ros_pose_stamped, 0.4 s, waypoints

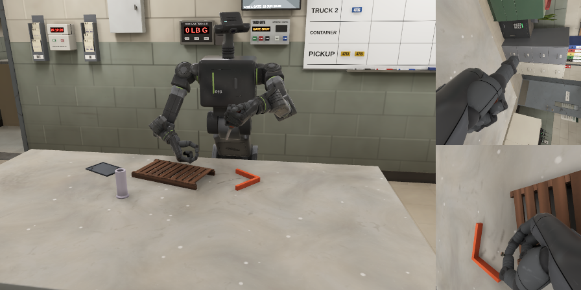R 553 -45 102, -9 98 -16, 67 -6 -74, 0, tips 17 39 106, 19 52 108, 7 45 63, -10 43 56, -22 41 51. L 762 72 353, 22 -93 28, -80 -1 59, 0, tips 68 -94 80, 21 -39 70, 5 -32 61, -11 -31 60, -28 -41 71. Base. Camera 1976 270 618, -94 -16 -31, -16 99 -1
right_pose: {position: {x: 0.5527, y: -0.0450, z: 0.1025}, orientation: {x: -0.699, y: -0.301, z: -0.204, w: 0.616}}
right_gripper: {position: 0.0000}
right_thumb: {thumb_x: 0.0173, thumb_y: 0.0393, thumb_z: 0.1059}
right_index: {index_x: 0.0191, index_y: 0.0518, index_z: 0.1078}
right_middle: {middle_x: 0.0068, middle_y: 0.0450, middle_z: 0.0626}
right_ring: {ring_x: -0.0098, ring_y: 0.0432, ring_z: 0.0562}
right_little: {little_x: -0.0219, little_y: 0.0413, little_z: 0.0512}
left_pose: {position: {x: 0.7622, y: 0.0725, z: 0.3533}, orientation: {x: 0.565, y: -0.197, z: 0.431, w: 0.676}}
left_gripper: {position: 0.0000}
left_thumb: {thumb_x: 0.0677, thumb_y: -0.0941, thumb_z: 0.0798}
left_index: {index_x: 0.0215, index_y: -0.0387, index_z: 0.0703}
left_middle: {middle_x: 0.0050, middle_y: -0.0324, middle_z: 0.0605}
left_ring: {ring_x: -0.0111, ring_y: -0.0312, ring_z: 0.0603}
left_little: {little_x: -0.0280, little_y: -0.0412, little_z: 0.0713}
base: {forward: 0.0000, left: 0.0000, turn_left: 0.000}

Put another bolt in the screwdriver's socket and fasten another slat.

right_pose: {position: {x: 0.5637, y: 0.0460, z: 0.1189}, orientation: {x: -0.589, y: -0.307, z: -0.236, w: 0.709}}
right_thumb: {thumb_x: 0.0181, thumb_y: 0.0429, thumb_z: 0.1038}
right_index: {index_x: 0.0201, index_y: 0.0469, index_z: 0.1048}
right_middle: {middle_x: 0.0067, middle_y: 0.0450, middle_z: 0.0629}
right_ring: {ring_x: -0.0099, ring_y: 0.0433, ring_z: 0.0560}
right_little: {little_x: -0.0215, little_y: 0.0414, little_z: 0.0515}
left_pose: {position: {x: 0.7621, y: 0.0727, z: 0.3536}, orientation: {x: 0.564, y: -0.201, z: 0.427, w: 0.677}}
left_thumb: {thumb_x: 0.0648, thumb_y: -0.0953, thumb_z: 0.0801}
left_index: {index_x: 0.0222, index_y: -0.0414, index_z: 0.0661}
left_middle: {middle_x: 0.0050, middle_y: -0.0364, middle_z: 0.0568}
left_ring: {ring_x: -0.0113, ring_y: -0.0338, ring_z: 0.0567}
left_little: {little_x: -0.0282, little_y: -0.0417, little_z: 0.0696}
base: {forward: 0.0003, left: -0.0006, turn_left: 0.000}
